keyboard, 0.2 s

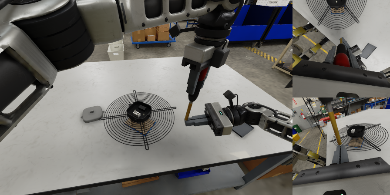R 151 361 294, -97 23 2, 2 0 100, 2. L 140 208 296, 0 100 -1, 76 0 65, 35. Base. Head 0 40. Camera 1248, 0 64 77, 100 0 0

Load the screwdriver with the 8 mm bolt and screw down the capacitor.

R> d3 w2 x2 L> x10
